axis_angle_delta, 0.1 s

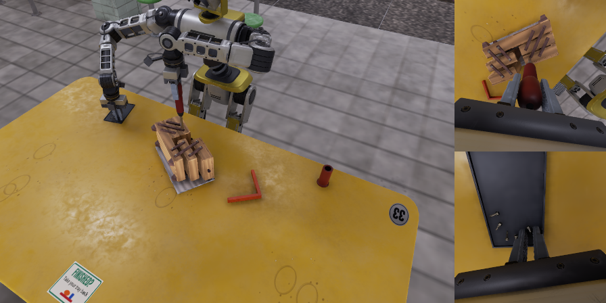R 373 -338 15, 0 0 -100, -41 91 0, 11. L 409 68 322, 2 -1 -100, -94 -34 -2, 34. Base. Camera 1148 668 1008, -60 -32 -73, -47 88 0

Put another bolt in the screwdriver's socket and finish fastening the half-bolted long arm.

right position: 0.2 0.1 -0.2; rotation: 0.22 -0.97 -0.10 0.2; gripper: 1.1
left position: 0.1 -0.1 -0.7; rotation: -0.87 0.46 -0.17 0.7; gripper: 0.0
base: 0.0 0.0 0.0
